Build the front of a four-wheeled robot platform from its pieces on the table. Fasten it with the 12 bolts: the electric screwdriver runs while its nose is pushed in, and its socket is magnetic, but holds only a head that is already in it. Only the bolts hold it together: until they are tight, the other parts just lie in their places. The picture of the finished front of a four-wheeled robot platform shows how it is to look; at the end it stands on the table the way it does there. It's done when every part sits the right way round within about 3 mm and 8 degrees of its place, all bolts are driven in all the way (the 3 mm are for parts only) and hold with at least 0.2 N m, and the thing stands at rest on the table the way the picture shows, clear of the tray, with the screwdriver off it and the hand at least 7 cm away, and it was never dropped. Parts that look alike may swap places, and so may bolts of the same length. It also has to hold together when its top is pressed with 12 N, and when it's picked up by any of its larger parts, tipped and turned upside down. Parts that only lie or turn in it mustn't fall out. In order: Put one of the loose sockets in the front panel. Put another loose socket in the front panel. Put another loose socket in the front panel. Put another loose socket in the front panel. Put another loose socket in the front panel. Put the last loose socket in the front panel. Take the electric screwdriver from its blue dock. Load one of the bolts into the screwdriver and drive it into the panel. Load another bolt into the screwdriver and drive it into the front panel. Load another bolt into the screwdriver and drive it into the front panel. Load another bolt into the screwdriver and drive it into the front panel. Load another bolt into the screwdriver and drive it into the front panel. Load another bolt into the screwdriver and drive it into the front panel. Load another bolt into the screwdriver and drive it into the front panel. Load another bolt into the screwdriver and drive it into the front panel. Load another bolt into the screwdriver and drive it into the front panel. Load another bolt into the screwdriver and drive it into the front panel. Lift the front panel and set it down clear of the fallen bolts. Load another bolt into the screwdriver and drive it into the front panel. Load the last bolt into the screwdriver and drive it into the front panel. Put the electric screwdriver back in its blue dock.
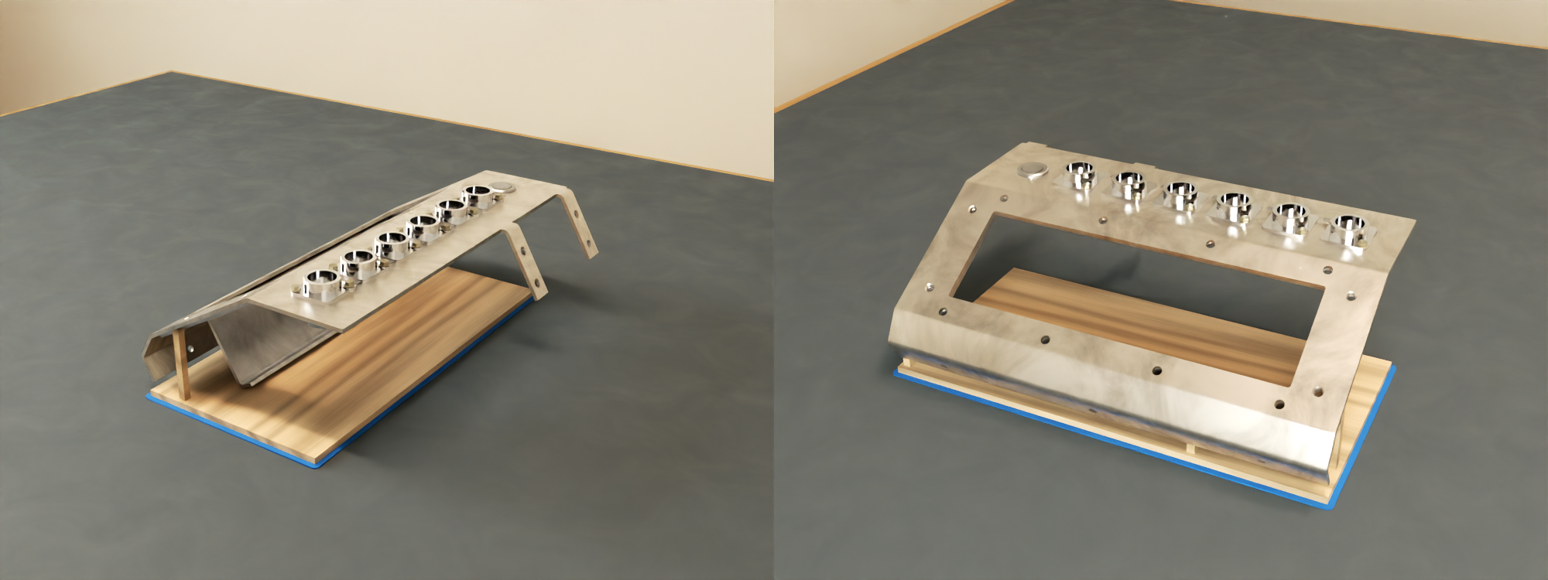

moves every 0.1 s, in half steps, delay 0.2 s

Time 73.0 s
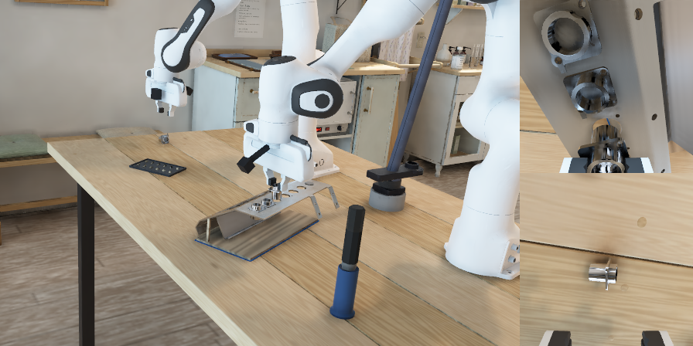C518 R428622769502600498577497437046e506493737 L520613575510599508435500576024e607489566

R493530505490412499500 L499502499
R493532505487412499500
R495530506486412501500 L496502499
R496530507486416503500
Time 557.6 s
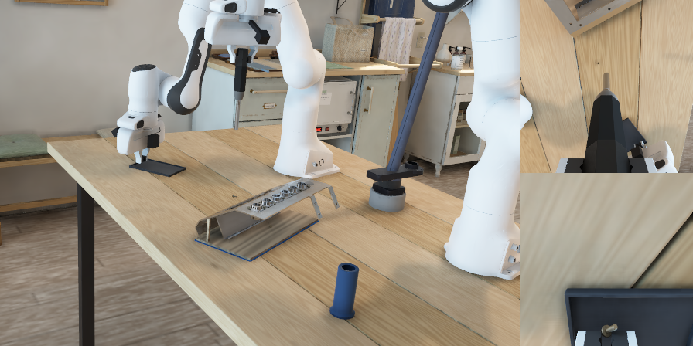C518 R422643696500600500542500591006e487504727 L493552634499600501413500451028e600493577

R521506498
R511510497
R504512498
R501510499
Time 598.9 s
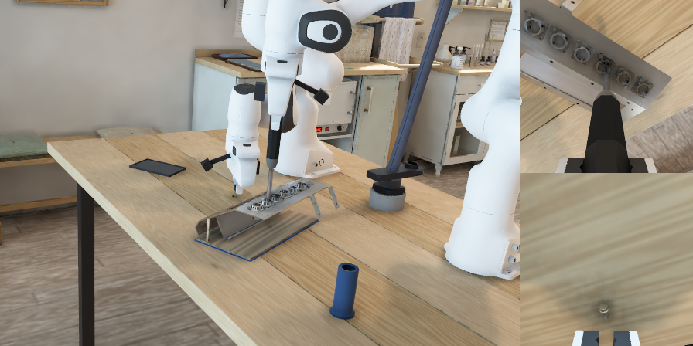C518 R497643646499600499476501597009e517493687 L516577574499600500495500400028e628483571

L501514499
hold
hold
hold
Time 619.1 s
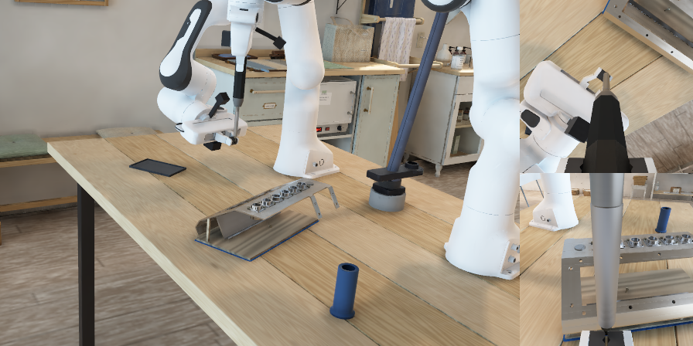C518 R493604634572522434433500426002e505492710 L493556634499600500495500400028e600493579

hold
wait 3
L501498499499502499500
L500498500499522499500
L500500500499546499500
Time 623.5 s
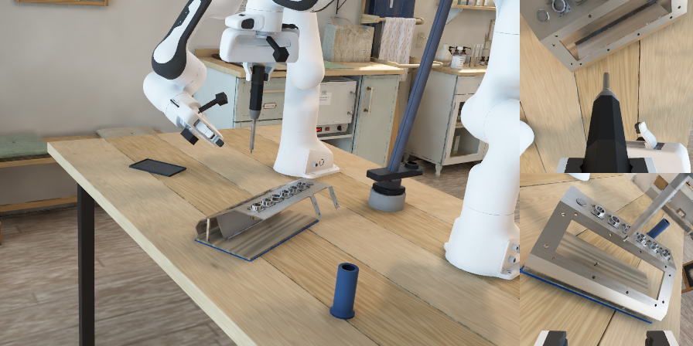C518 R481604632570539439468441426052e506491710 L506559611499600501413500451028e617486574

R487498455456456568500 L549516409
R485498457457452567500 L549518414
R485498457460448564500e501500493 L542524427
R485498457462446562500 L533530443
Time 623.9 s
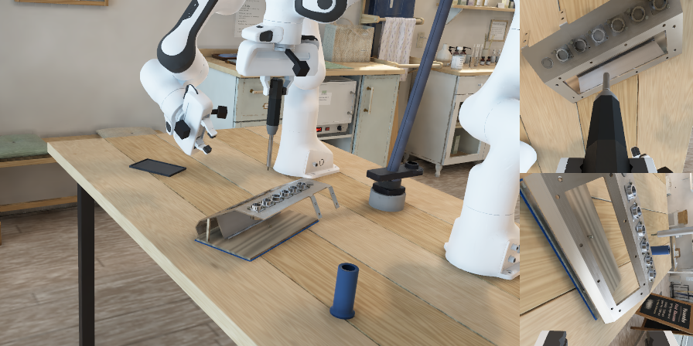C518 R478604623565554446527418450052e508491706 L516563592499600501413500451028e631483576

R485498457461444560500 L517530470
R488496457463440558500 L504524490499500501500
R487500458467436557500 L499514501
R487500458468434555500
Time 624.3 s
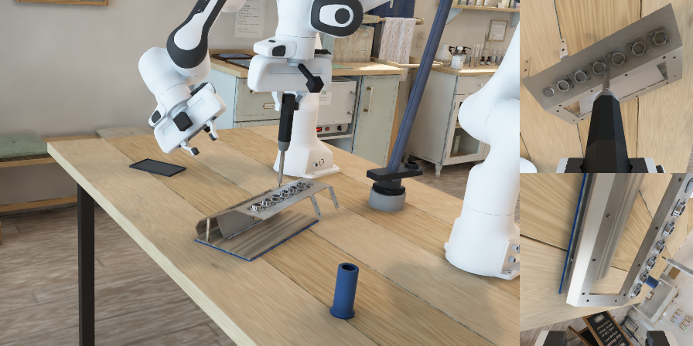C518 R475603614558567454574433496052e507491704 L522569583499600501413500451028e637482576

R485500457470432551500 L500498500
R483500457471430549500
R486500460475432545500
R487500464479438538500
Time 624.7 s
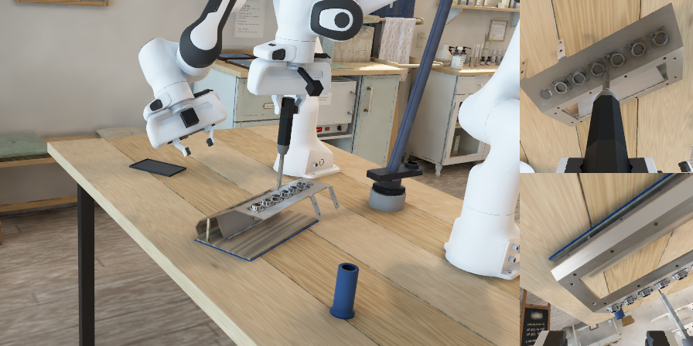C518 R471603603548581465580477556052e504494700 L522571583498600501413499451028e637482576

R492500473486454527500
R495500485492472517500
R498498493
hold
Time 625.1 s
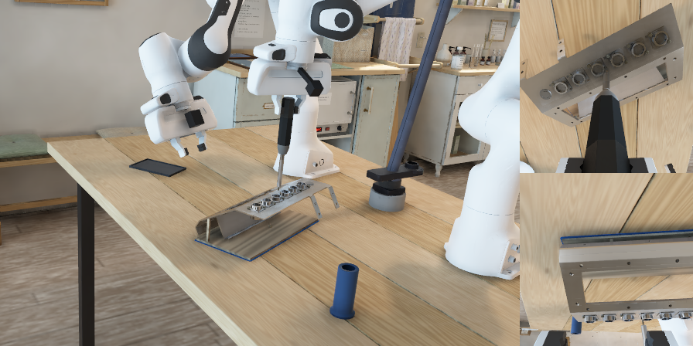C518 R470603598541587472557500582052e502496698 L522571583498600501413499451028e637482576

R500500500
R501500499500500500500
hold
hold
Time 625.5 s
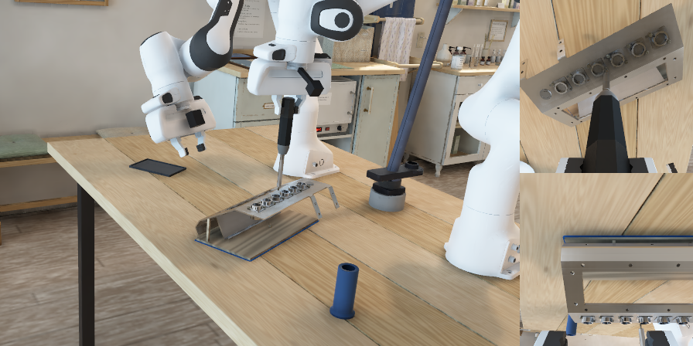C518 R470603597541587472556501583052e502496698 L522571583498600501413499451028e637482576

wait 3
L500500500
L497508500
L497514500
hold
hold
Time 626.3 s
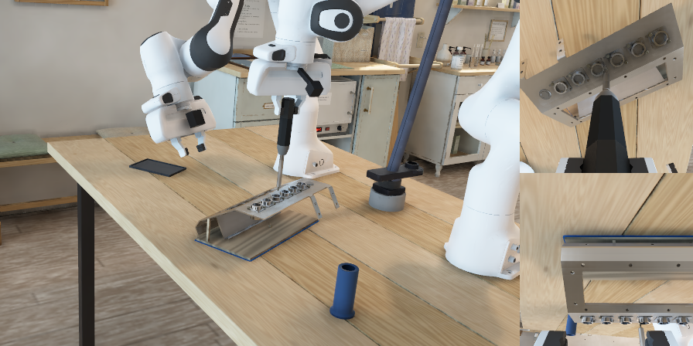C518 R470603597541587472556501583052e502496698 L521571583498600501413499451028e636482576

L500498500
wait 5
L499498499
L499502499
L499506499
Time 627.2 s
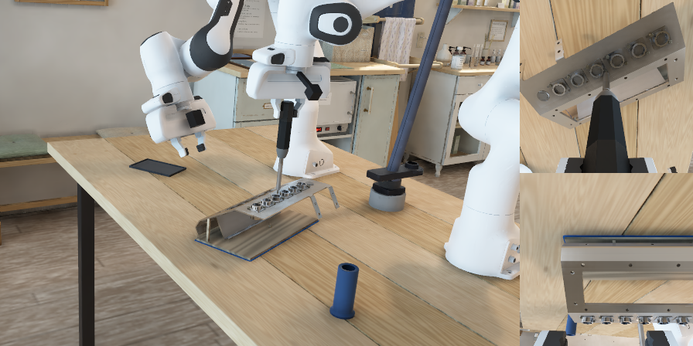C518 R470603597541587472556501583052e502496698 L521573583498600501413499451028e635482576

L500506500
L500506500
L500508500
hold
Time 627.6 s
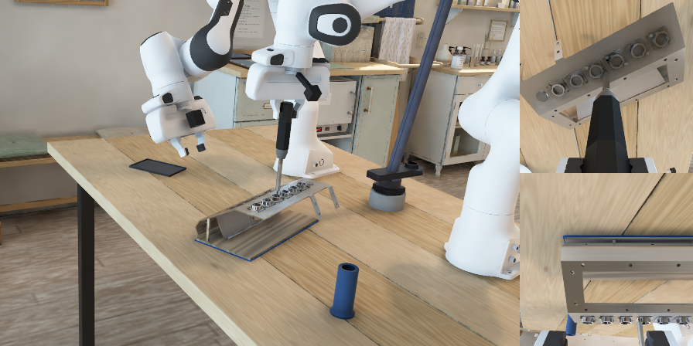C518 R470603597541587472556501583052e502496698 L521573582498600501413499451028e635482576

hold
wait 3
L501502501
L501498501
L501498501
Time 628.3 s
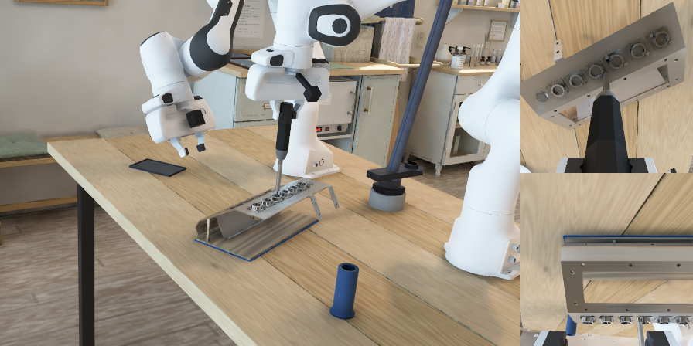C518 R470603597541587472556501583052e502496698 L521574582499600501413499451028e635482575

hold
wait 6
L503500500
hold
L500502500
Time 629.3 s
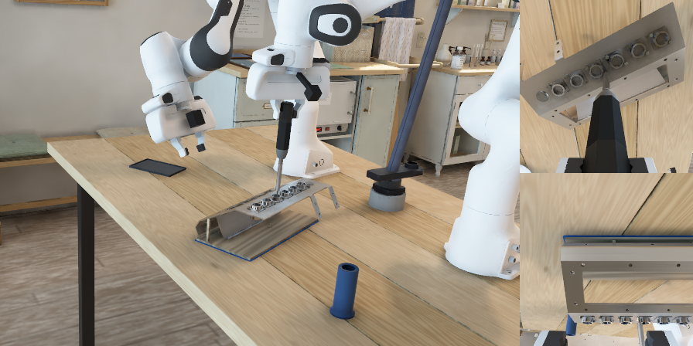C518 R470603597541587472556501583052e502496698 L521573583498600501413499451028e635482576

hold
L500502500
L500502500
hold
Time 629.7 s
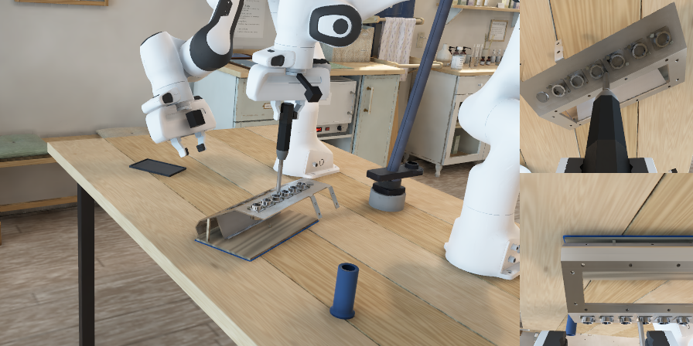C518 R470603597541587472556501583052e502496698 L521574583498600501413499451028e635482576

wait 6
L500500500
L500504500
hold
L501502501
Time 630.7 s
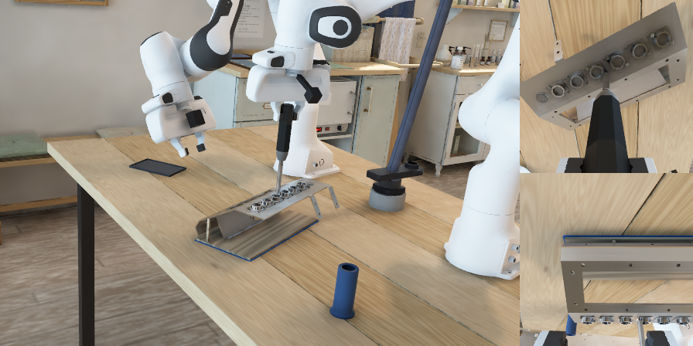C518 R470603597541587472556501583052e502496698 L521575583498600501413499451028e635482576

hold
hold
L500502500
L500504500
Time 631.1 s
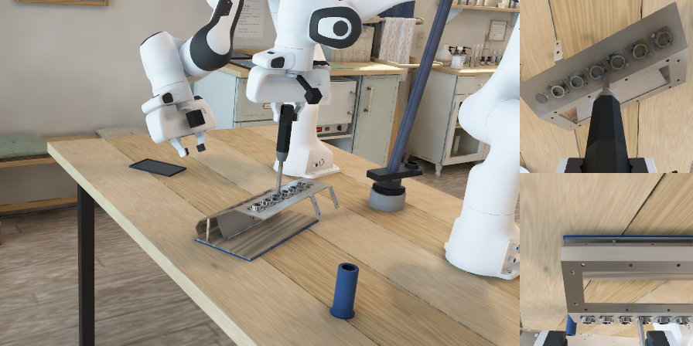C518 R470603597541587472556501583052e502496698 L522575583498600501413499451028e635482576

L500508500
L500510500
L500512500
hold
hold
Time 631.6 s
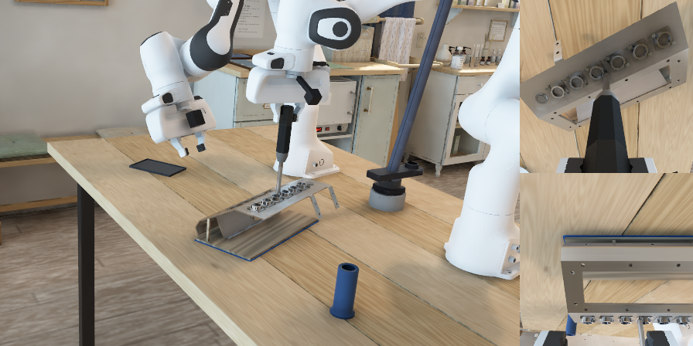C518 R470603597541587472556501583052e502496698 L521576583498600501413499451028e634482575

hold
L500508500
hold
hold
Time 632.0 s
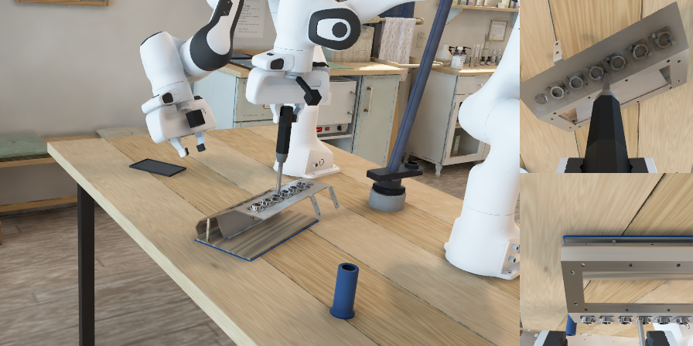C518 R470603597541587472556501583052e502496698 L521576583499600500413499451028e634482575

L500510500
L501512501
L501512501
L501512501
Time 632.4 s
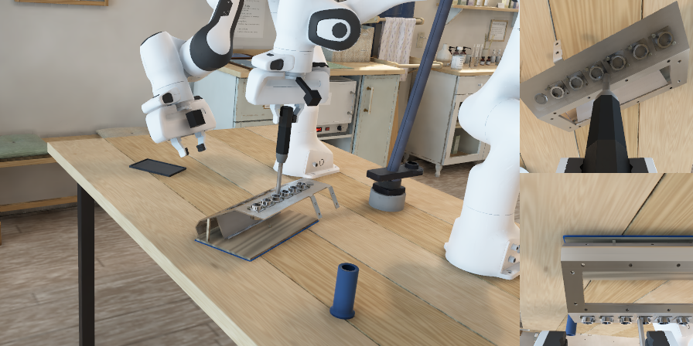C518 R470603597541587472556501583052e502496698 L521576583499600501413499451028e634482575

L500514500
hold
hold
L501514499
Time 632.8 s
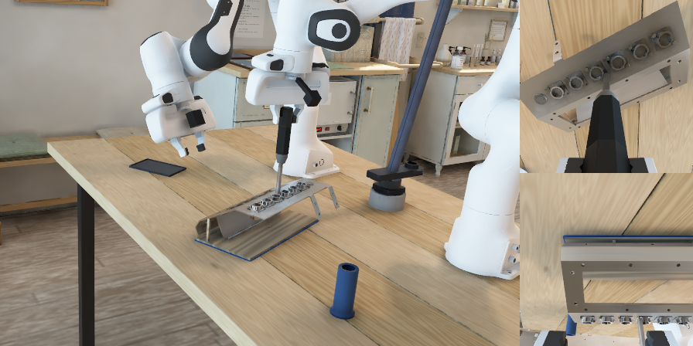C518 R470603597541587472556501583052e502496698 L521576583499600500413499451028e634482575

hold
hold
hold
hold
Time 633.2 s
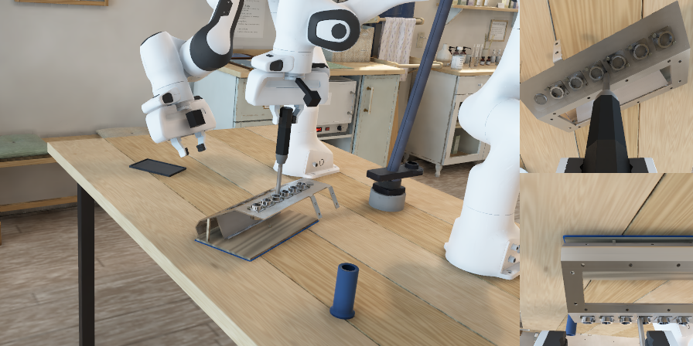C518 R470603597541587472556501583052e502496698 L521576583499600501413499451028e634482575

hold
hold
hold
hold
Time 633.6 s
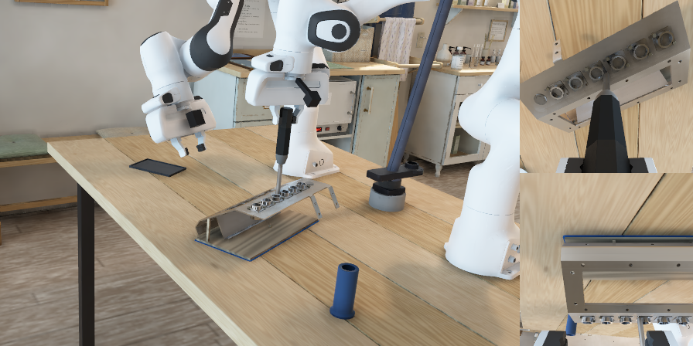C518 R470603597541587472556501583052e502496698 L521577583499600501413499451028e634482575

hold
L501514499
hold
hold
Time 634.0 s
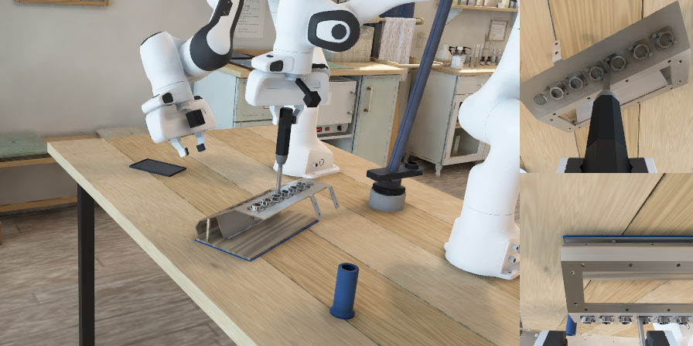C518 R470603597541587472556501583052e502496698 L521577583499600501413499451028e634482575

L501512501
hold
hold
L500514500
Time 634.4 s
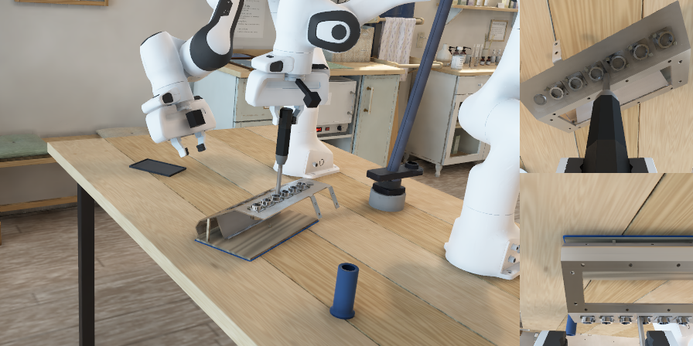C518 R470603597541587472556501583052e502496698 L521577583499600501413499451028e633482575

hold
hold
hold
hold
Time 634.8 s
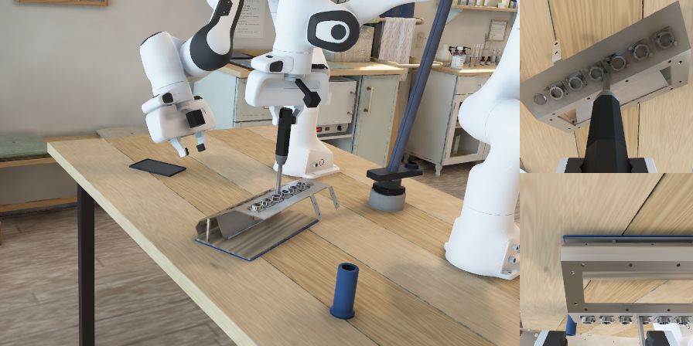C518 R470603597541587472556501583052e502496698 L521577583499600501413499451028e633482575

hold
hold
hold
hold
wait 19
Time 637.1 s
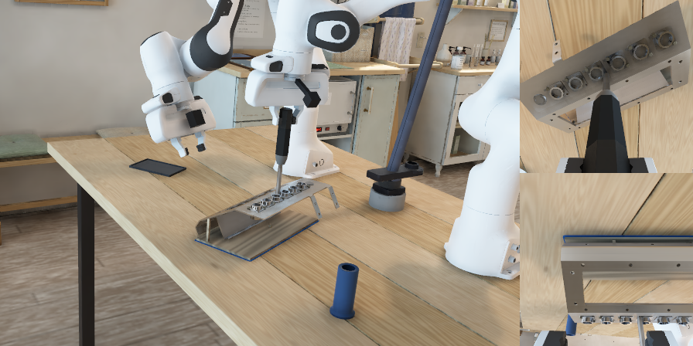C518 R470603597541587472556501583052e502496698 L521577583499600501413499451028e633482575

hold
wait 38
R503504494 L503506500
R508510483 L501494501
R518518465 L503474500
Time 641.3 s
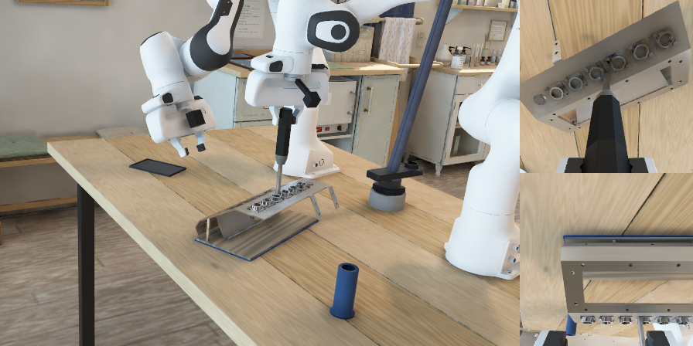C518 R470603597541587472556501583052e502496698 L521577583499600501413499451028e633482575

R526526448 L506454497500502500500
R533532435 L519436482500512500500
R534534431 L538434462500526500500
R535534429 L557440441500538500500
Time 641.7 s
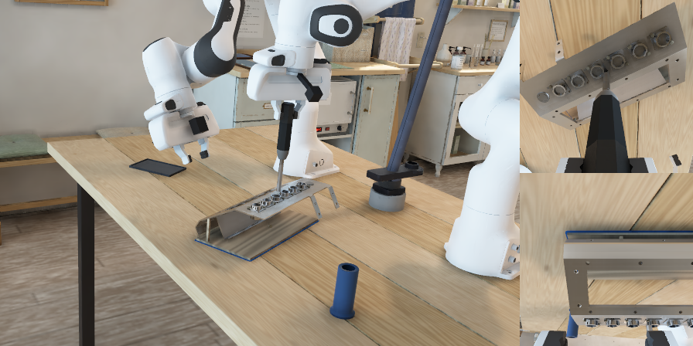C518 R473606590541587472556500583052e499499694 L522572583498600501413499452028e636482576

R534534431 L571450429500544497500
R531530439 L578468425500548497500
R522522455 L579488423499550499500
R513514474499500499500 L578514425499550499500
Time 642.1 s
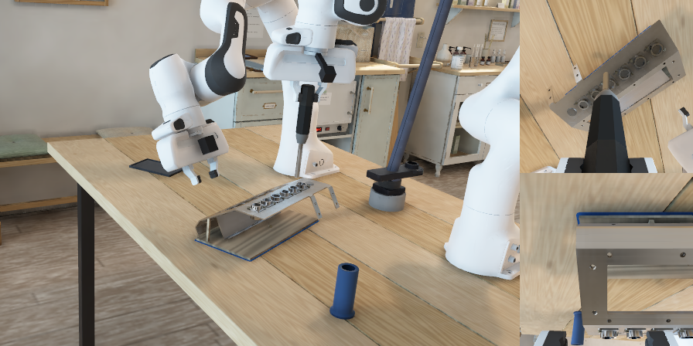C518 R480614576541587472556500583052e495508684 L533560572499600501403499476028e651483578

R505506488 L575534430500548497500
L567556439500540497500
L553574451500530500500
L536586470499520499500
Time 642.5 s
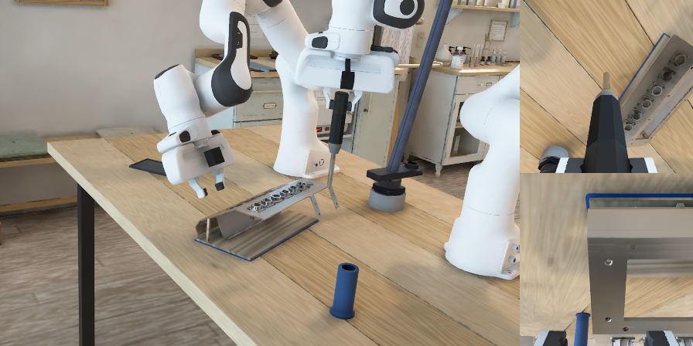C518 R484617569542587472556500583052e494512679 L549562556500600502401499513028e665486577

R500500500 L516588488499510499500
L504574498
L501552501
L499528501
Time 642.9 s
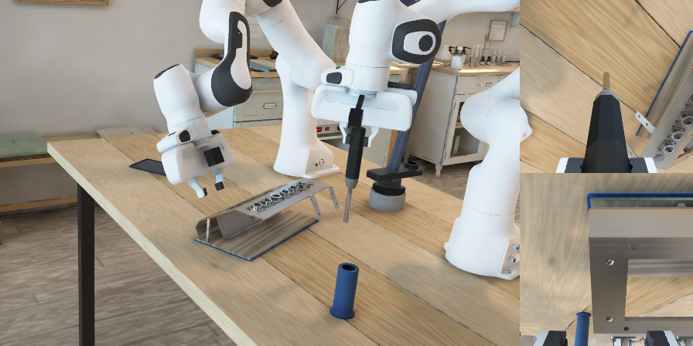C518 R483617569542587472556500583052e493512679 L557579549500600502404500529028e666486575

R500500500
hold
hold
hold
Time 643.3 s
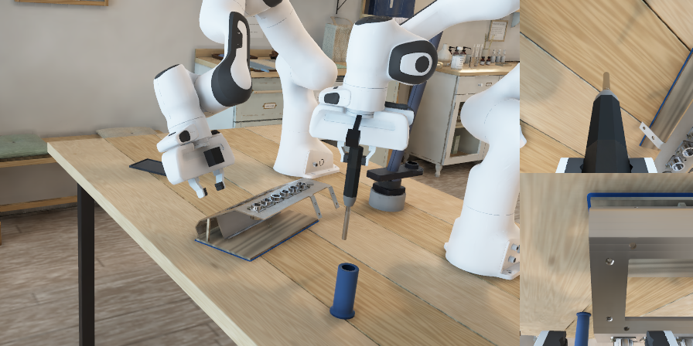C518 R484617569542587472556500583052e493512679 L557587550501600502404500529028e662485574

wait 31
R507510498
R513520495
R518530492501500501500
R517532491
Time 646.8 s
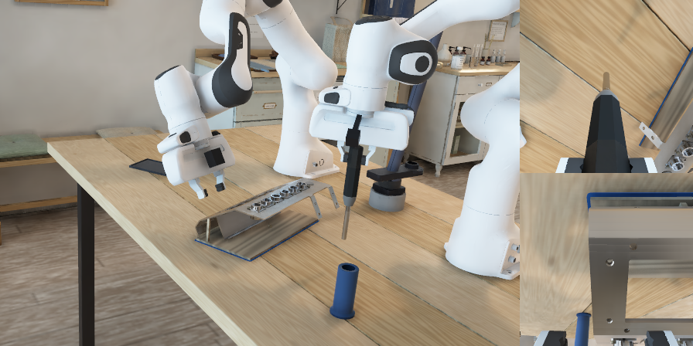C518 R484618569542586472556500583052e493512679 L557587550500600502404500529028e662485574

R517528494
R511524497
R508516497499500501500
R507512495
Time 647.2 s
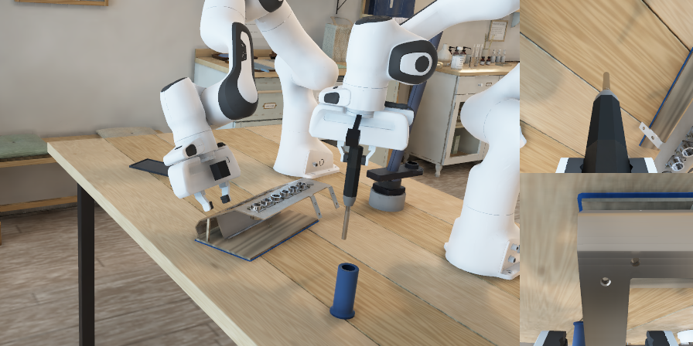C518 R488625567541587472556500583052e493516676 L557587550500600502404500529028e662485574

R503506497
R503504497
R501502499
R503504500
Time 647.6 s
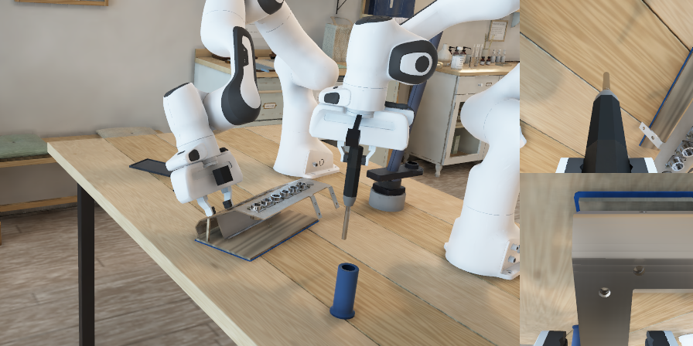C518 R489627567541587472556500583052e493517675 L557587550500600502404500529028e662485574

R501502499
hold
R500500500
R500502500
